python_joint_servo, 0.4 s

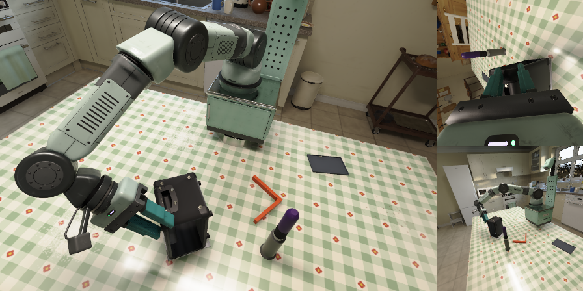R joints 14 68 -6 53 46 90 119, 591 -58 206, -14 73 -67, 44 -56 -70, 34. Camera 764 76 651, -70 -14 -70, -28 95 9
arm.servo_j([0.251, 1.179, -0.110, 0.920, 0.806, 1.570, 2.079])
arm.gripper.move(0.034)

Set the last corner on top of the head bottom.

arm.servo_j([0.251, 1.178, -0.110, 0.934, 0.806, 1.562, 2.071])
arm.gripper.move(0.031)
